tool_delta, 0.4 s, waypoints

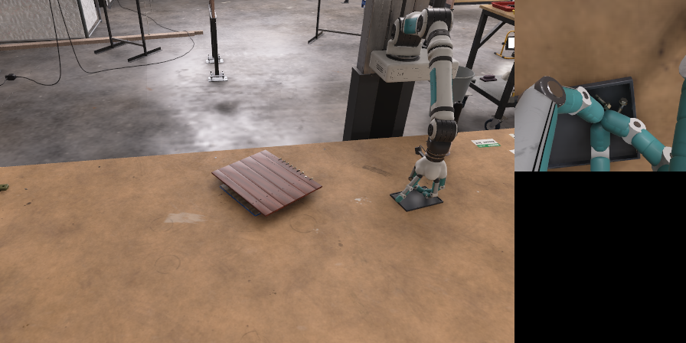R 581 862 1135, -1 100 1, 70 2 -72, 3, tips 0 -9 132, 110 -36 132, 6 5 132, -7 9 132, -111 -36 131. Base. Camera 864, 0 56 83, 100 0 0

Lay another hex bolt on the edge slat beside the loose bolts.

R501500504501501501497t500504498i499500500m497499498r502498498l502501501 B500500500
